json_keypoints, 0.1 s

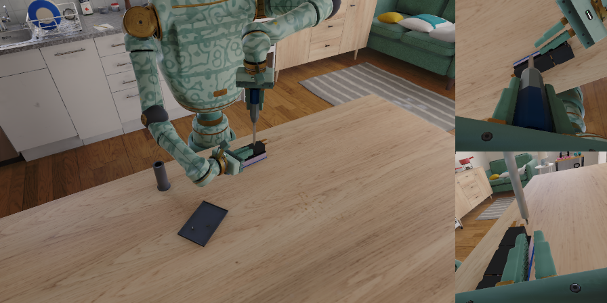R 428 -32 861, -26 95 -17, 96 27 1, 9. L 417 0 1030, -1 0 -100, -59 -81 1, 29. Base. Camera 1135 -427 1517, -71 32 -63, 45 89 -5
{"right": {"points": [459.2, -146.1, 882.0, 413.6, -36.2, 861.0, 441.8, -28.3, 861.2]}, "left": {"points": [418.3, 0.6, 1150.1, 403.1, -19.4, 1030.3, 431.9, 20.0, 1030.0]}, "base": [0.0, 0.0, 0.000]}

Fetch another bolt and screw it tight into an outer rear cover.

{"right": {"points": [463.5, -153.6, 892.9, 409.5, -49.8, 862.2, 437.2, -39.4, 862.9]}, "left": {"points": [402.6, 12.6, 1147.7, 396.6, 3.8, 1027.7, 407.0, 20.8, 1027.6]}, "base": [0.1, 0.1, 0.000]}
